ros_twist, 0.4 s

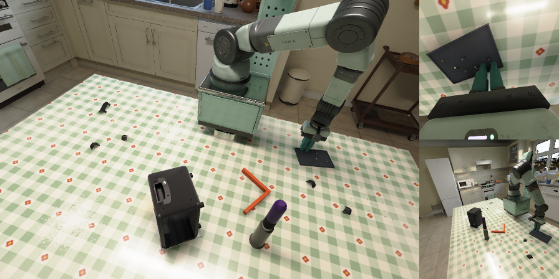R 38 351 33, 0 0 -100, 3 -100 0, 11. Camera 764 76 651, -70 -14 -70, -28 95 9

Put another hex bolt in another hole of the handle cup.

twist: {linear: {x: 0.023, y: -0.001, z: -0.008}, angular: {x: 0.00, y: 0.00, z: 0.02}}
gripper: {position: 0.011}
